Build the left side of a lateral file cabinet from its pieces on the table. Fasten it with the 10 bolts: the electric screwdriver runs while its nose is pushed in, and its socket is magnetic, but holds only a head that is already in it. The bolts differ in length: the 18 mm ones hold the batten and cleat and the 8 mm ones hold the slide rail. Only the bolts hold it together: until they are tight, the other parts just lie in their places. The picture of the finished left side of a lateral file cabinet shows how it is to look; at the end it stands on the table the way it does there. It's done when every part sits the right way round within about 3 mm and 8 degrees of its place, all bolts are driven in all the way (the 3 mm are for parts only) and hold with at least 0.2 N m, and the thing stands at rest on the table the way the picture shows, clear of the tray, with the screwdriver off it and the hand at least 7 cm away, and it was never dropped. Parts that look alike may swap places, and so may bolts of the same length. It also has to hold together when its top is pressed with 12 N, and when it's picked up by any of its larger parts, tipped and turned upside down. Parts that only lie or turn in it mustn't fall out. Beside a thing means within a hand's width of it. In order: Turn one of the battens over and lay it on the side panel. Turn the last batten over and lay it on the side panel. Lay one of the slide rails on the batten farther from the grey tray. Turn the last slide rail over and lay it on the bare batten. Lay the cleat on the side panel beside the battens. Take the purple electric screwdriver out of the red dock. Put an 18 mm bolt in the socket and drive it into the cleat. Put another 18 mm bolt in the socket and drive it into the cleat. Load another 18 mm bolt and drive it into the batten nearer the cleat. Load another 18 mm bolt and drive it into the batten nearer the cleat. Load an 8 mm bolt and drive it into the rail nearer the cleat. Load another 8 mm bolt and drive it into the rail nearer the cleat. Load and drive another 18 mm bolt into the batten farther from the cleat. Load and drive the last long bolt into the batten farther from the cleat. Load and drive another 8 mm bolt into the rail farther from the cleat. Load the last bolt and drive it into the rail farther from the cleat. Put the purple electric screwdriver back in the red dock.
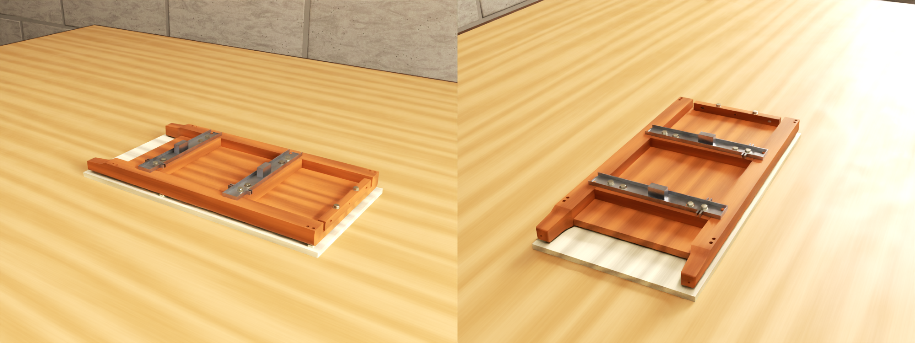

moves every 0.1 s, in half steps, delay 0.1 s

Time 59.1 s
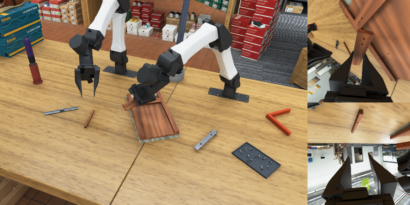C537 R434656470513551415598504518048 L487662467437576514555557439027

R471522555552540484500 L561502470444540473500
R475514566552540486500 L558496471452538473500
R478504574551540488500 L550492474462534476500
R481494579550538491500 L536502481473524484500
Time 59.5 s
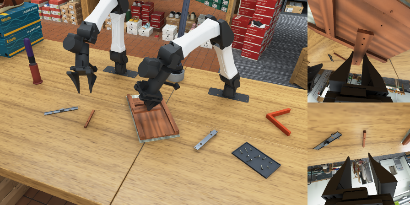C537 R428660481500577436599491489048 L499665461454589498541519411027

R486490579549536493500 L519514489484516491500
R490486574543532495500 L509524497492508494500
R493484564537526497500 L503524501
R493484547527520499500 L501518502
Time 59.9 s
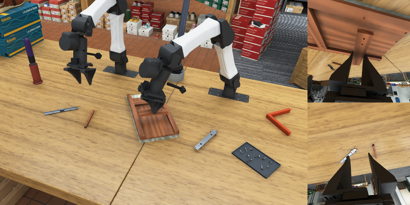C537 R425658496492593465593494463048 L504668458461592492530504405027

R494488532519514500500
R496494518511508500500
hold
hold
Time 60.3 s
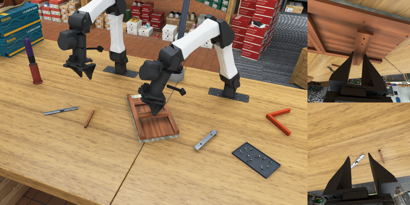C537 R425656504490597480588500453048 L504670458461592492530504405027

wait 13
L499502498
L499508498
L498512501
L498512501
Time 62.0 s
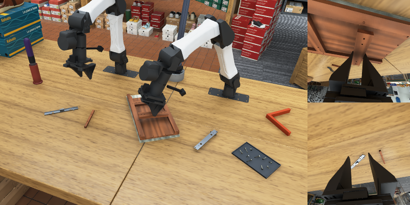C537 R425656504490597480588500453048 L504671458461592491530504405027

L500514500
L500516500
L505516502499500498500
L512512504501500496500
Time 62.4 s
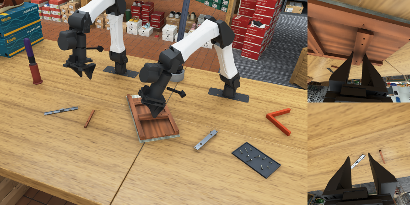C537 R425656504490597480588500453048 L504673459461592491530504405027

L515510505503500490500
L512508509504500488500
L515508505505500483500
L515510505505500483500
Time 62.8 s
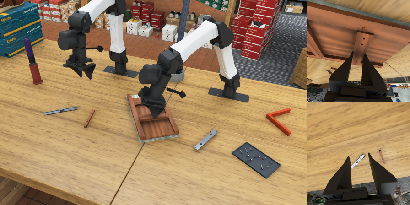C537 R425656504490597480588500453048 L505674459464593492530503405027

L510510505502500489500
L503508501501500496500
L500506500499500498500
hold
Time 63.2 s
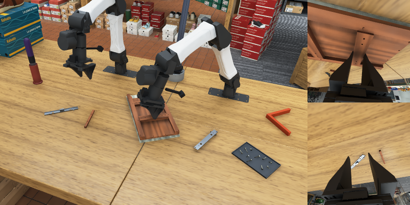C537 R425656504490597480588500453048 L504675459467594493530503405027

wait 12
L500508500
L500510500
L503512501
L505516502501500497500
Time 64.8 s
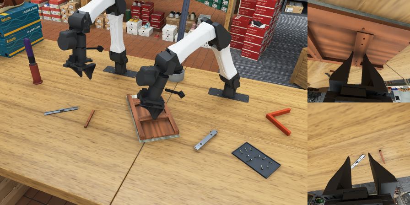C537 R425656504490597480588500453048 L504675459468594492530503405027

L508520504502500495500
L509520507502500493500
L511522507
L510520505
L508516504502500495500
L502508499499500498500
L500506500499500498500
hold
hold
L500506500
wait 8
L500506500499500498514
L500506500499500498511
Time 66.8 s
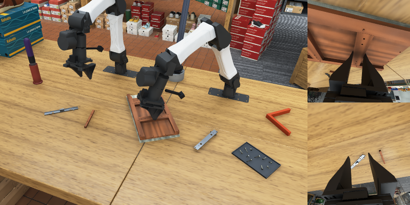C537 R425656504490597480588500453048 L504676459467594493530503405027

hold
hold
hold
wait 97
R497500499502502499504 L501504497500500500505
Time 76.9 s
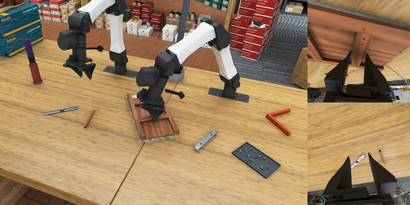C537 R425656504490597480588500453048 L504676459467594492530503405038

R488502485504512499500 L501486497
R480504467505524496509 L503462501
R466510446504538492500 L519440487499494498500
R455516433505550490506 L540428471499484498500
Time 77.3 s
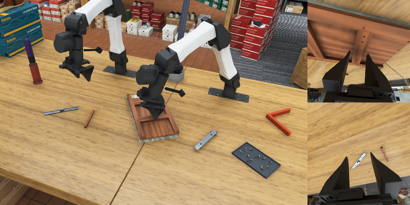C537 R422657499490598483583499444059 L505672459468595493530503405043

R448524427507556489500 L565436456500474500500
R447534428509558488505 L587452447500468500503
R447542436509556490500 L600468447499464498500
R448548444508552493504 L605478454501462496495
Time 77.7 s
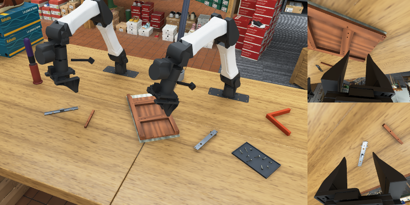C537 R412662484492599490556496417070 L519662449471595488547503412046

R453550453508546493500 L608482463502462495500
R462546465509538495500 L611484471502462495500
R470538477507528495500 L613486479502460495500
R480528486505520496500 L614488487502458495500
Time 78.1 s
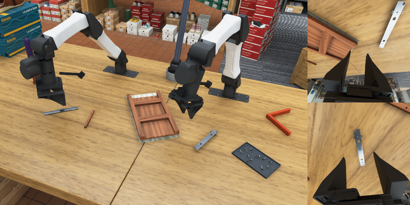C537 R403671475494600496529498404074 L540659441478596482568502427041

R487518494 L616490497503458497500
L614490504505458496500
L615492512505456496500
L610494516503458497500
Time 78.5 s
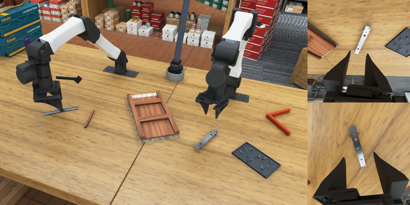C537 R401673474495600497524499403074 L562657440486597478587501450041

L599496522503462497500
L583496525503466497500
R499504503502502499500 L562498525503474497500
L542498521503482497500
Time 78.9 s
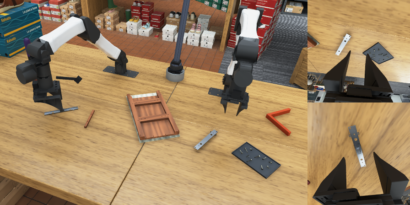C537 R402673474494600497524499403074 L581656443493597477596500473041

L524498515502488499500
hold
hold
hold
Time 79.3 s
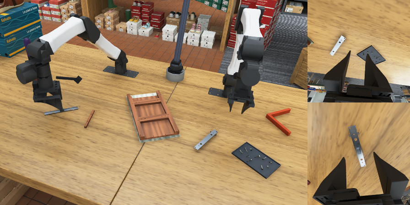C537 R402673474495600497523499403074 L585656445495597478598500479041

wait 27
R499504503502502499460
R499508503504498499460
R496518499503492497460
R494526500502490495478
R500528500
